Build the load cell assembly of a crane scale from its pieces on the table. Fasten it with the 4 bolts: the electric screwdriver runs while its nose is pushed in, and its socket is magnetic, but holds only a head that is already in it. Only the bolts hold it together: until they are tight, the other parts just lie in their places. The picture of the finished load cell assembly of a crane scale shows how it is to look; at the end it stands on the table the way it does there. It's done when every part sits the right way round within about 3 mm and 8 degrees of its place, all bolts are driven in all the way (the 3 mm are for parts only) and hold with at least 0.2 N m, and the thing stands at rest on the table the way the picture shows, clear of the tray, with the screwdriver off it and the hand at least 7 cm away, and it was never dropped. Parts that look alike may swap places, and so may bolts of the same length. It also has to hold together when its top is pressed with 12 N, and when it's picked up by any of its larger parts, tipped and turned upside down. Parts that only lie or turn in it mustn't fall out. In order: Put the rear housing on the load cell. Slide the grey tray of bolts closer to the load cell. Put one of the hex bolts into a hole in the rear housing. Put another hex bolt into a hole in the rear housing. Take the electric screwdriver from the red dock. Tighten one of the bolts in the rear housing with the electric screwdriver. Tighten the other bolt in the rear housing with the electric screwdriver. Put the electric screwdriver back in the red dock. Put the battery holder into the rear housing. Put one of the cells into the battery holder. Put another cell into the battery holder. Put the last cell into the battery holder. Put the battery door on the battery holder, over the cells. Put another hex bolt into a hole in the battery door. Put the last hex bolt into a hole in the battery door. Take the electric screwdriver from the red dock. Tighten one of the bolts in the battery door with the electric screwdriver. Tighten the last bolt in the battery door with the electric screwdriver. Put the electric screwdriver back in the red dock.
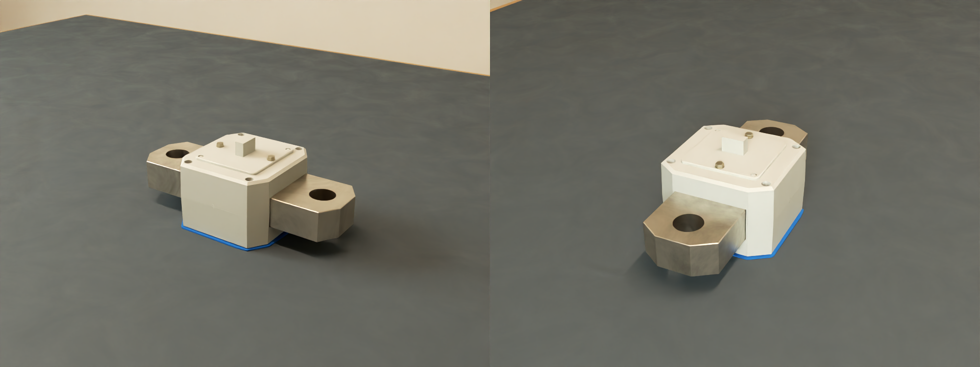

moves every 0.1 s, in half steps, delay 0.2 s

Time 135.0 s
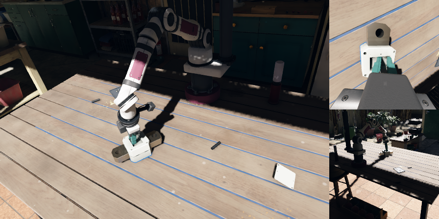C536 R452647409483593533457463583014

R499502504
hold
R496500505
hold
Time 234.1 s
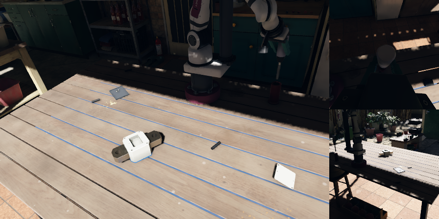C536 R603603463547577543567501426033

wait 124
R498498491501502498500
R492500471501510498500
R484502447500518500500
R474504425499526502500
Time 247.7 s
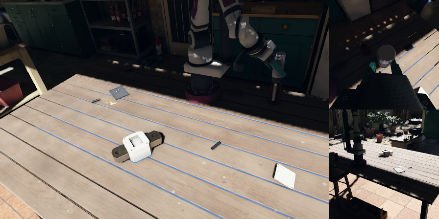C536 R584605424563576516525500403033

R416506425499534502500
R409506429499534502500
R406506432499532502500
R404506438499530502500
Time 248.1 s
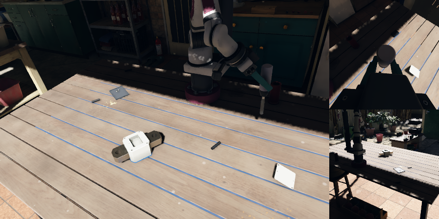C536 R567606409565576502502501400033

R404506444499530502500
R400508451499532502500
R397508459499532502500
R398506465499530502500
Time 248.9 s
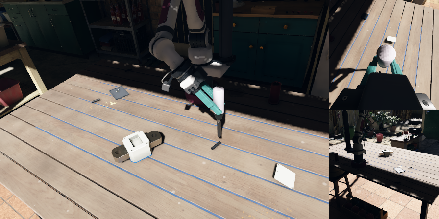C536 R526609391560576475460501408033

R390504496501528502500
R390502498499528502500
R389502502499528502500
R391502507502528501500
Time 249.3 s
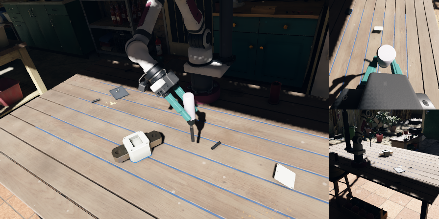C536 R503609389553576464443501418033

R393502514502528501500
R394502520499526502500
R392504526499526502500
R397506530500524500500
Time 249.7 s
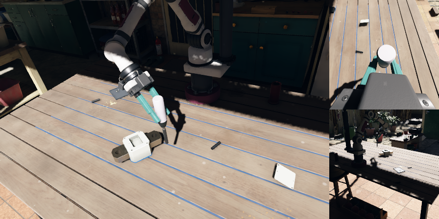C536 R481610392546577455428502430033

R407508531500522500500
R417510532501520502500
R436514527501518502500
R459518517
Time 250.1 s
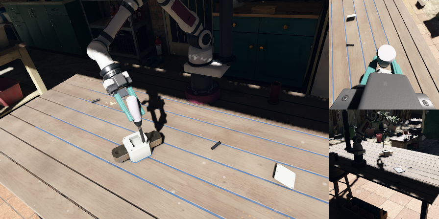C536 R462612398538577448418502442033

R479516508500506500500
R493508504
hold
hold
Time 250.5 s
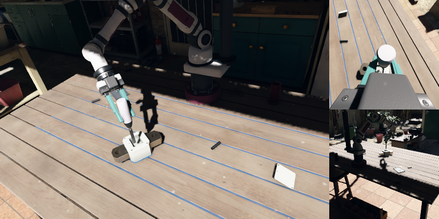C536 R456615400535577446415501447033

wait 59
R498502499
R498508499
R496512499
R496512499
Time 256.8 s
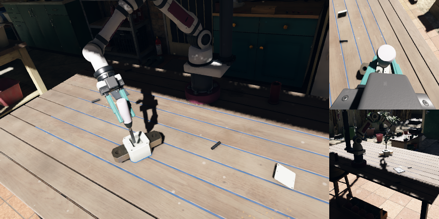C536 R456615400535577446415501447033

R494510498
hold
hold
hold
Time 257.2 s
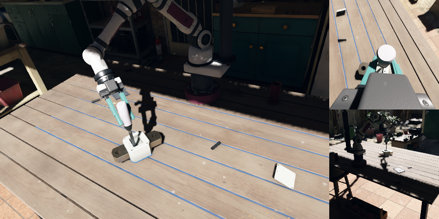C536 R455618400535577446415502447033

hold
hold
hold
hold
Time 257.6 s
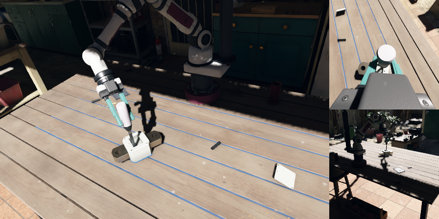C536 R455618400535577446415502447033

hold
hold
hold
hold
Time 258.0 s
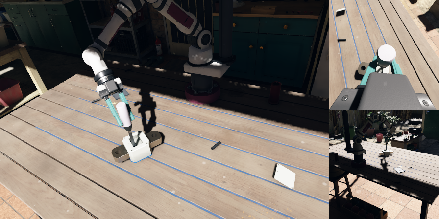C536 R455618400535577446415502447033

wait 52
R501500498
R501506498
R501512498
R500514500
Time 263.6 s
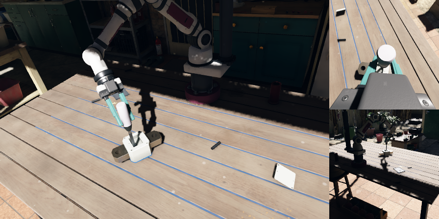C536 R455618400535577446415502447033

R500514500
R500518500
R500520500
R502522501
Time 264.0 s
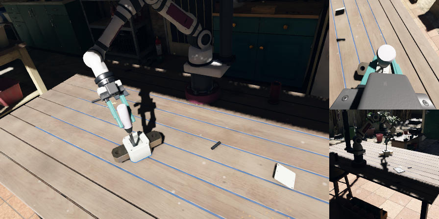C536 R455620400535576446415502447033

R501520498
R501518498
hold
R502514499
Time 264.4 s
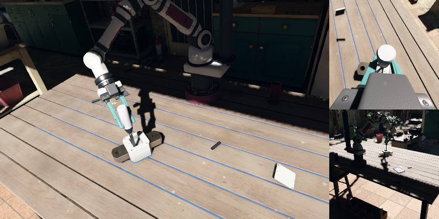C536 R455621400535576446415502447033

R502516501
hold
R501518498
hold
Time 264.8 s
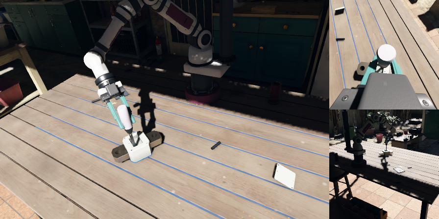C536 R455621400535576446415502447033

hold
hold
hold
hold
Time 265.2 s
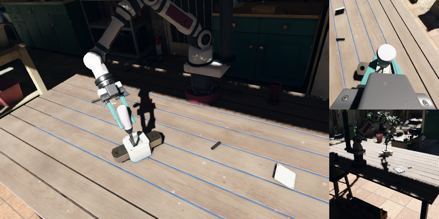C536 R455621400535576446415502447033

R502518499
hold
hold
hold
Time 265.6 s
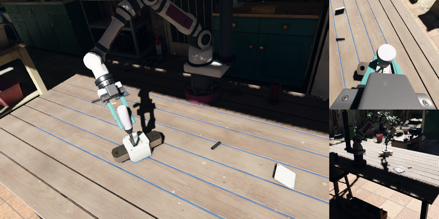C536 R455622400535576446415502447033

hold
hold
R500518500
hold
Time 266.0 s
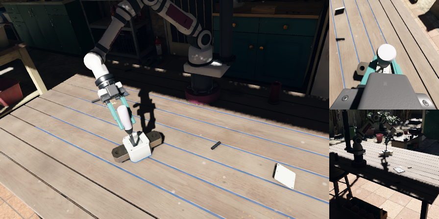C536 R455622400535576446415502447033

hold
R502516499
R502516499
hold
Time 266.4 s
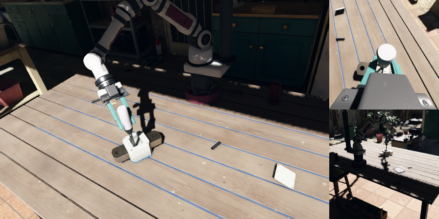C536 R455622400536576446415502447033

R500518500
hold
hold
R502516499
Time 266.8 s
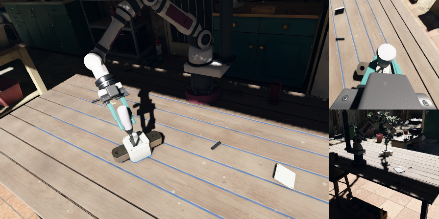C536 R455622400536576446415502447033

hold
hold
R500518500
hold
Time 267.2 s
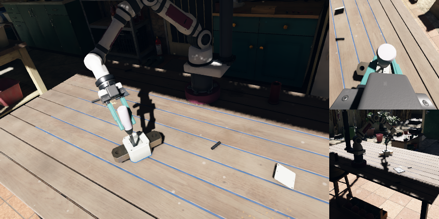C536 R455622400535576446415502447033

hold
hold
hold
R502518499
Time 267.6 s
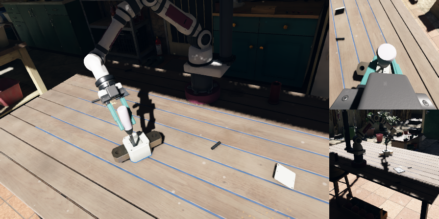C536 R455623400536576446416502447033

hold
hold
hold
hold
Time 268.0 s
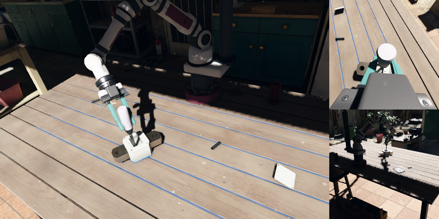C536 R455623400535576446415502447033

hold
hold
hold
hold
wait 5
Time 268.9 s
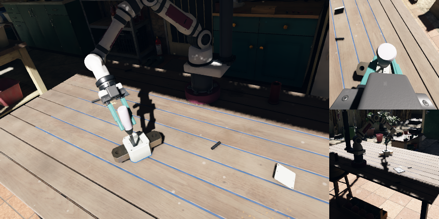C536 R455623400535576446415502447033

hold
hold
hold
hold
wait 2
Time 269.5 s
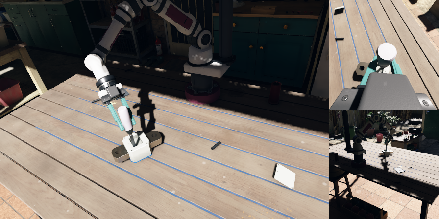C536 R455623400535576446415502447033

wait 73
R504512501498500506500
R510508503497500511500
R513506504495500515500
R515506507493498517500
R517506507493498517500
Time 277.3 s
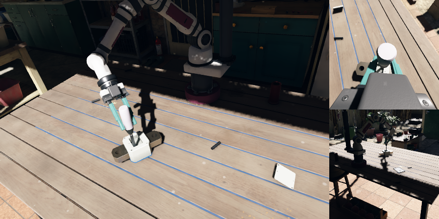C536 R456623400531577444415496448033

R517506507493498517500
R517506507492498519500
R517508507493498517500
R515508505493498515500
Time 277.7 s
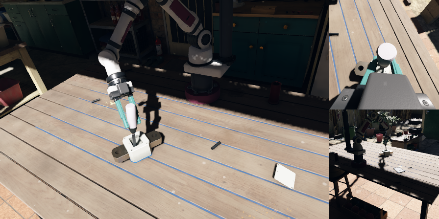C536 R460623402522576439416483448033

R513508506494498513500
R511504505497498511500
R508500502498498508500
R504488501
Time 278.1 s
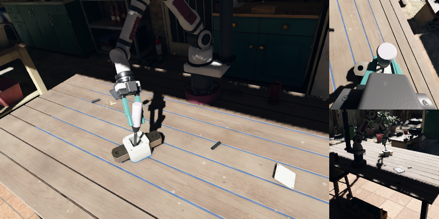C536 R462624403513574435419471450033

R499470502
R491460502504500495500
R480460504508500488500
R467468511511500478500
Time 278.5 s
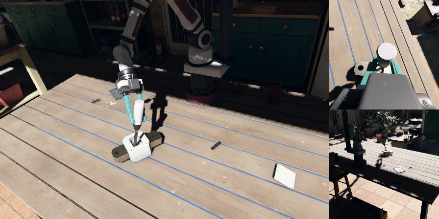C536 R463620404512575435420469449033

R461478520514500473500
R458494521514502473500
R461510518513502477500
R472518510508502481500
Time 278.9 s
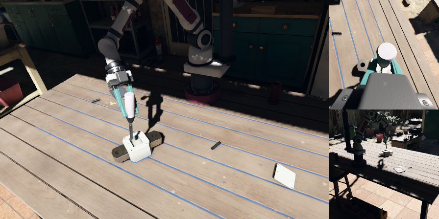C536 R456614407525578442416488447033

R484518506503500489500
R493512502501500496500
R498504501
hold
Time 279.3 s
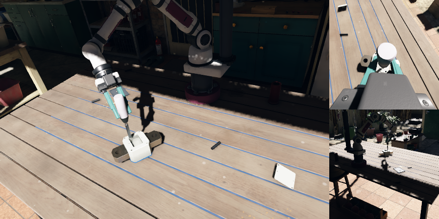C536 R451618409534577446415501447033

hold
hold
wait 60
R500500500501500498500
R501504498499500498500
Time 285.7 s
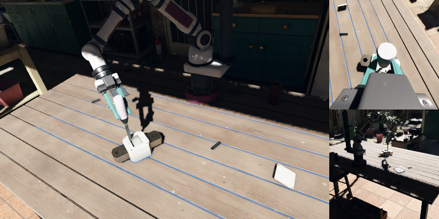C536 R451618409534577446415500447033

R499506496497500497500
R499508498
R498506499
hold
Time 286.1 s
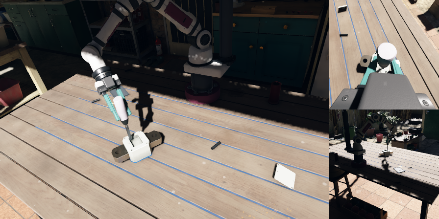C536 R451619408535576445415501447033

hold
hold
hold
hold
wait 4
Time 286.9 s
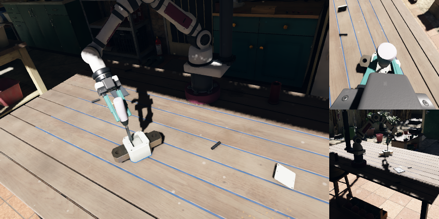C536 R451620408535576445415501447033

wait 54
R500502500
R500506500
R500512500
R500512500
R500516500
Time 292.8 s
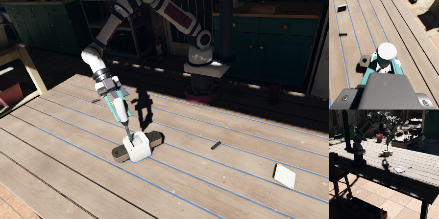C536 R451620408535576445415501447033

R500516500
R500518500
hold
R500516500
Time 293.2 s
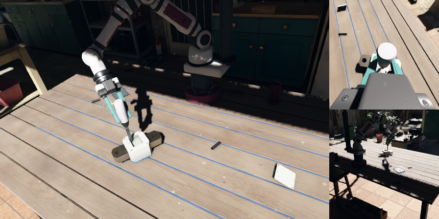C536 R451621408536575445415501447033

R501514498
hold
R500510500
R500512500
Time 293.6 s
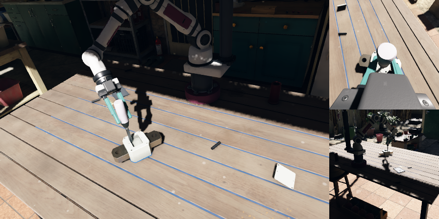C536 R451622408536576445415502447033

hold
hold
hold
R501512498
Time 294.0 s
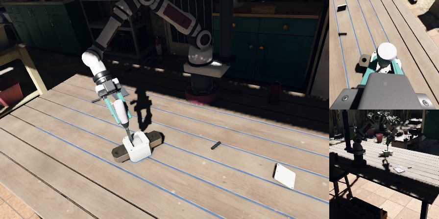C536 R451622408536575445415502447033

hold
R500512500
R500514500
hold
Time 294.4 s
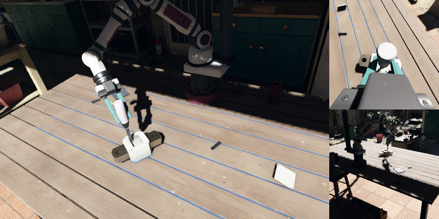C536 R451622408536575445415502447033

R500512500
hold
hold
hold
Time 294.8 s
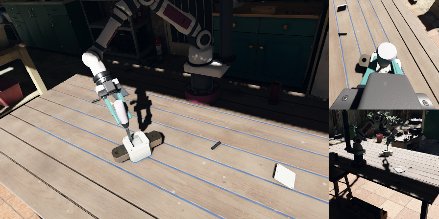C536 R451623408536575445415502447033

R500512500
hold
R500514500
hold
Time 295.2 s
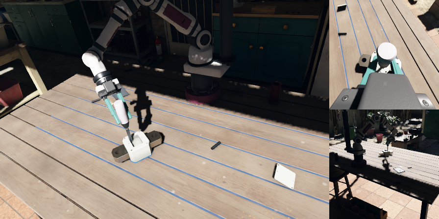C536 R451623408536575445415502447033

hold
R501512498
hold
hold
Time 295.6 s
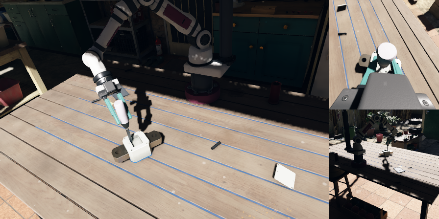C536 R451623408536575445415502447033

R500512500
hold
R500514500
hold
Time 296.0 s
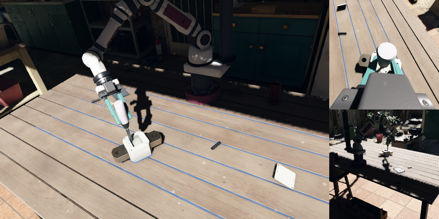C536 R451623408536575445415501447033

hold
hold
hold
hold
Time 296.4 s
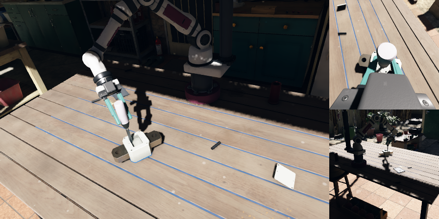C536 R451623408536575445415501447033

hold
hold
hold
hold
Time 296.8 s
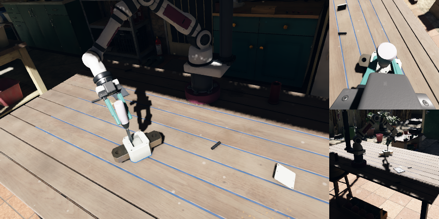C536 R451623408536575445415502447033

hold
hold
hold
hold
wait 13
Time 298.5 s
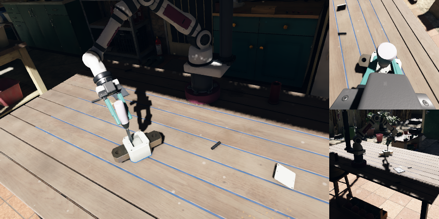C536 R451623408536575445415502447033

hold
hold
hold
hold
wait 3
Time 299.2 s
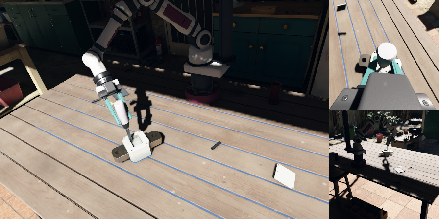C536 R451623408536575445415502447033

hold
hold
hold
hold
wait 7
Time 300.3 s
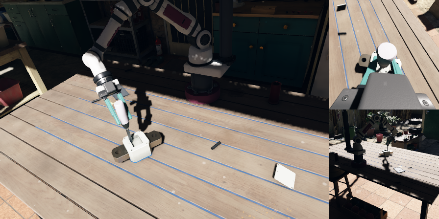C536 R451623408536575445415502447033

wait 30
R502512499501500504500
R508508500502500509500
R513506500500500515500
R517504499499500516500
